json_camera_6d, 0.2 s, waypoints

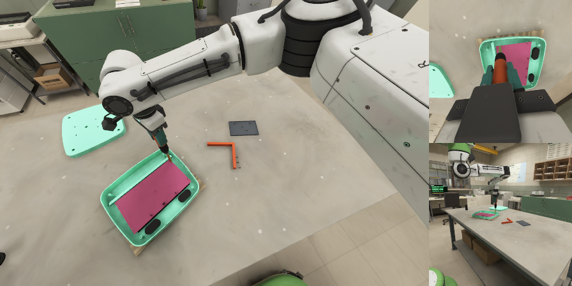R -186 -16 490, 0 57 82, 76 53 -36, 30. Base. Head -20 56. Camera 1363, 0 -56 -83
{"arm": {"position": [-0.186, -0.016, 0.490], "rotation": [0.646, -0.628, 0.434, 0.764, 0.534, -0.363], "gripper": 0.030}, "base": [0.000, 0.000, 0.000], "head": [-0.347, 0.979]}

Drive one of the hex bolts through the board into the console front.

{"arm": {"position": [-0.185, -0.015, 0.491], "rotation": [0.646, -0.628, 0.434, 0.763, 0.534, -0.363], "gripper": 0.000}, "base": [0.000, 0.000, 0.000], "head": [-0.346, 0.979]}
